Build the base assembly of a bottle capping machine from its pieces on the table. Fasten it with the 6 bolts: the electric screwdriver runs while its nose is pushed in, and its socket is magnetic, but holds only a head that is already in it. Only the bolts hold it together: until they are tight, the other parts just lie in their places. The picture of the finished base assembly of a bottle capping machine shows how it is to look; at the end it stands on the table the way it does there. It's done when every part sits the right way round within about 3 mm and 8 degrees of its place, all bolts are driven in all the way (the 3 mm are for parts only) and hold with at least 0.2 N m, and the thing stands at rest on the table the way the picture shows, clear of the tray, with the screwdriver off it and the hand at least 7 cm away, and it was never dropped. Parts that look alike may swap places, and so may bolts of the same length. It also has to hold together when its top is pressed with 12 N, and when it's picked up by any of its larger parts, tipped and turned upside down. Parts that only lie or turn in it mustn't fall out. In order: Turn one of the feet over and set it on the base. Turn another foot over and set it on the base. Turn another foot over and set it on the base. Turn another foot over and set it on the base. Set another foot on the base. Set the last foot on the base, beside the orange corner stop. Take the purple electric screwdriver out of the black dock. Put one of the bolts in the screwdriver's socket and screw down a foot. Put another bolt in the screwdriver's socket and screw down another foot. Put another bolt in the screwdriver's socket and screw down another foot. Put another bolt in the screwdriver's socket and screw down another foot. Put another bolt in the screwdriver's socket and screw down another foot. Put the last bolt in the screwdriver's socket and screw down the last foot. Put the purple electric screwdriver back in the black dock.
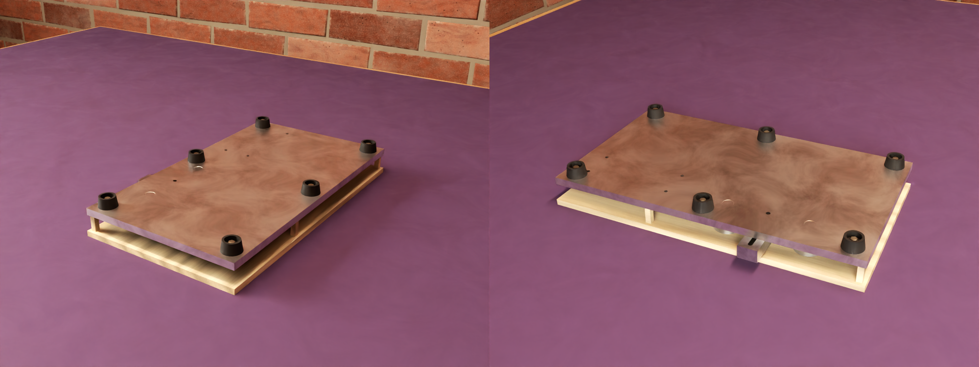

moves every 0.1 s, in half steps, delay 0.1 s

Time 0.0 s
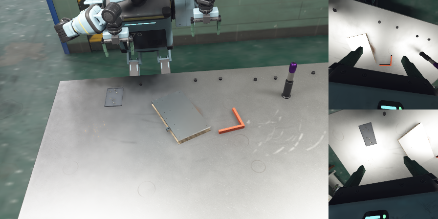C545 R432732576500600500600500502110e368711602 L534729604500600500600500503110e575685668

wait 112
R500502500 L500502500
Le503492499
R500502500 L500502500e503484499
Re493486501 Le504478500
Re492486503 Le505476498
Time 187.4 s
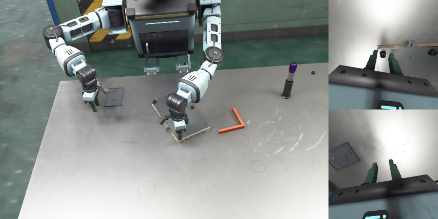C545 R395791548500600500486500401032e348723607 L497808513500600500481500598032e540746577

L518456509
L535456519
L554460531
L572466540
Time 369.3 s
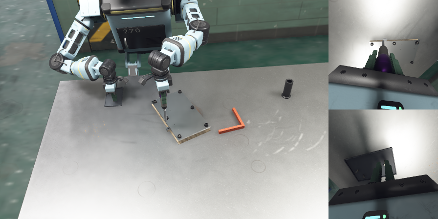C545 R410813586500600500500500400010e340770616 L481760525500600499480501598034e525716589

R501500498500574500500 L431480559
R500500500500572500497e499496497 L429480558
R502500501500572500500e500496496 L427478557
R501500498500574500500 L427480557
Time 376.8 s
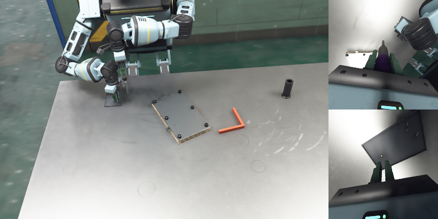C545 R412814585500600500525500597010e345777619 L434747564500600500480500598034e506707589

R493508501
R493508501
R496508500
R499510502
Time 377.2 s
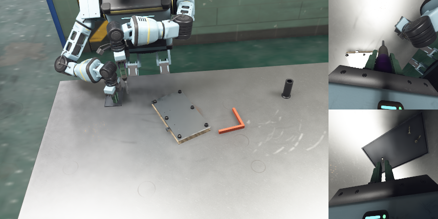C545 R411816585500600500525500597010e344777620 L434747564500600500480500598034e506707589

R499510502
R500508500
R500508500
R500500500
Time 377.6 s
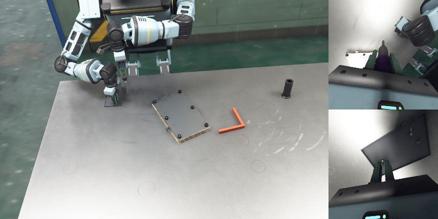C545 R410818585500600500525500597010e344777621 L434747564500600500480500598034e506707589

hold
hold
hold
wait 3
R502500501500500500497
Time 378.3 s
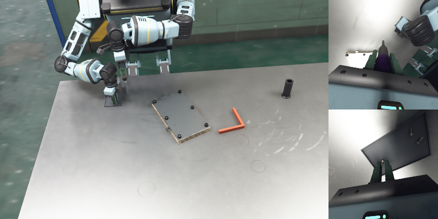C545 R410818585500600500525500597010e343777621 L434747564500600500480500598034e506707589

hold
R500500500500500500497
hold
hold
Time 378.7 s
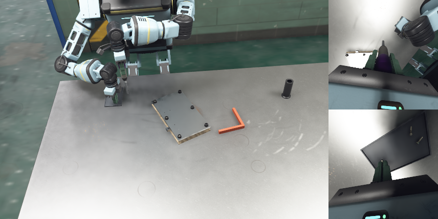C545 R410818585500600500525500597002e344777621 L434747564500600500480500598034e506707589

hold
hold
R499500502500500500508
hold
hold
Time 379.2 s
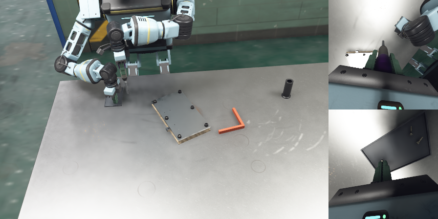C545 R410818585500600500525500597002e343777621 L434747564500600500480500598034e506707589

hold
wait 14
R500494500
R500484500
R503474499500496500500
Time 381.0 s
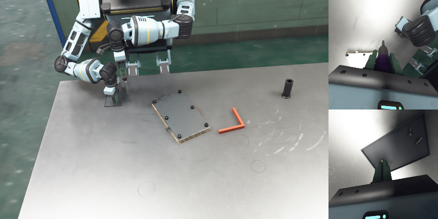C545 R410817585500600500525500597002e343777621 L434748564500600500480500598034e506707589

R504464497500492500500 L499496502
R504464497500478500500
R502470496500460500500
R502480496502446501500
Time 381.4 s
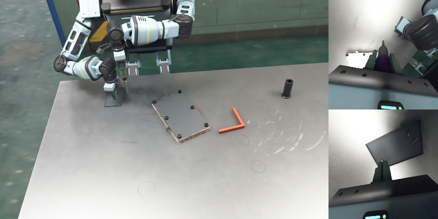C545 R411810585500600500512500599002e344775618 L434747564500600500480500598034e506707589

R505486494500436500500e490462472
R505488494500430500500e486454470
R503488495500430500500e486450470
R505490496500430500500e489454474
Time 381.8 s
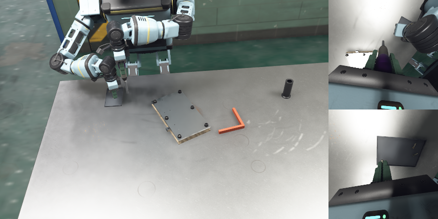C545 R412806584499600500463500593002e342767612 L434747564500600500480500598034e506707589

R505490494500428500500
R504488493499428497500
R504488493498430495500
R505490494496430491500
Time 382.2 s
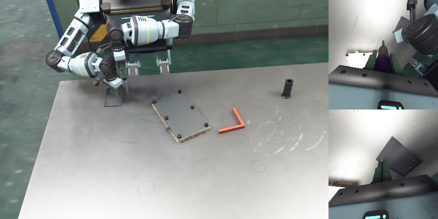C545 R413804582501600500420501559002e340760608 L434747564500600500480500598034e506707589

R508488493492432485500
R509488491489434478500
R511488492486434475500
R511490492483436473500
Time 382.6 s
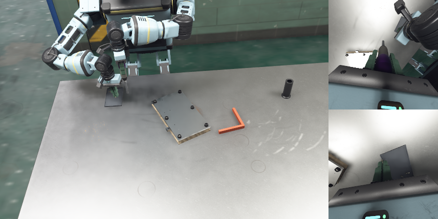C545 R415801580514599496402515511002e336757610 L434747564500600500480500598034e506707589

R511490488480436474500
R510492485475438474500
R509496482473440474500
R510496481468440474500
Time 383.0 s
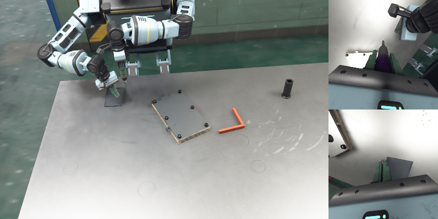C545 R417800578537593493413531461002e329755615 L434747564500600500480500598034e506707589

R510494481466442475500
R508494481463444476500
R509492482458446476500
R509492482455450474500
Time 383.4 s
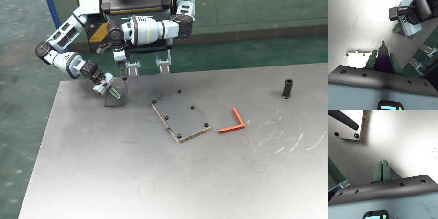C545 R419799574554583491441530425002e324755621 L434747564500600500480500598034e506707589

R509492482454454471500
R509492482458462464500
R510490485463472458500e498536538
R510486485471484448500e510560546
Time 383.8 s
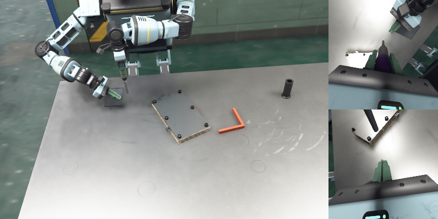C545 R421796569578561488479508403002e322757627 L434747564500600500480500598034e506707589

R513484484478492439500
R514486482484498440500
R518486482489500447500
R527490487494500463500
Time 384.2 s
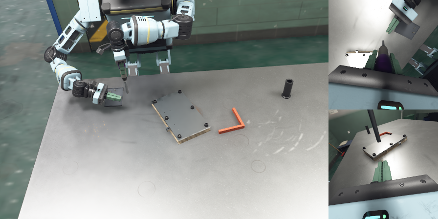C545 R424793566597521485485500401002e327772637 L434747564500600500480500598034e506707589

R538498493497500480500
R536500496
R526502498
R516500499500500500500
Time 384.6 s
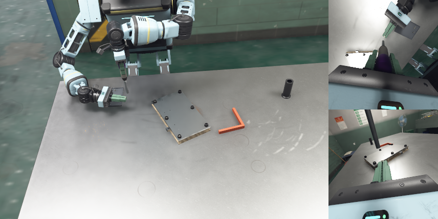C545 R431793564599507485485500401002e336782637 L434747564500600500480500598034e506707589

hold
hold
hold
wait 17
L497504501
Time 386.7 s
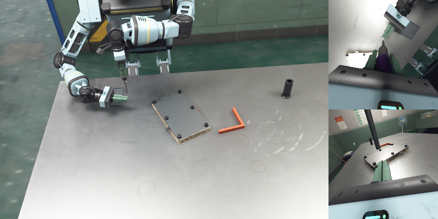C545 R432793564599507485485500401002e337782637 L434747564500600500480500598034e506707589

L493512501
L489518499
L489522499
L491520500
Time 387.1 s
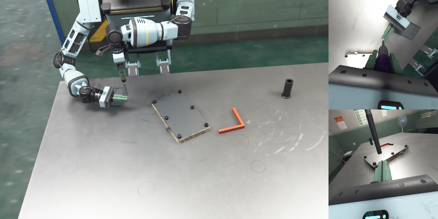C545 R432793564599507485485500401002e337782637 L432751564500600500480500598034e505708589

L496514500
L498510499
L500510500
L500512500
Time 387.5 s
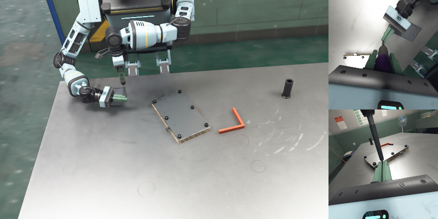C545 R432793564599507485485500401002e337782637 L431754564500600500480500598034e504711589

L500516500
L500516500
hold
hold
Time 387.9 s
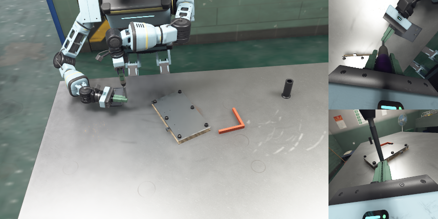C545 R432794564599508485485500401002e336782637 L431756564500600500480500598034e504712589

L502506501
hold
L499506502
L499504502
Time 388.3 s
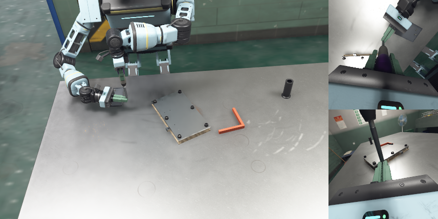C545 R432793564599508485485500401002e336782637 L431756564500600500480500598034e504712589

L499498502
L500498500
hold
hold
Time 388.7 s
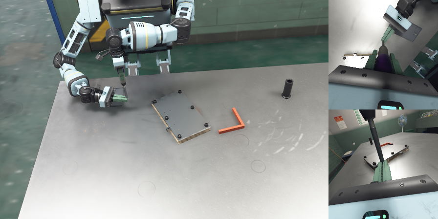C545 R432793564599508485485500401002e336782636 L431755564500600500480500598034e504711589

L500502500
hold
R500498500500500500514
R500498500500500500512 L500502500
L501500503
hold
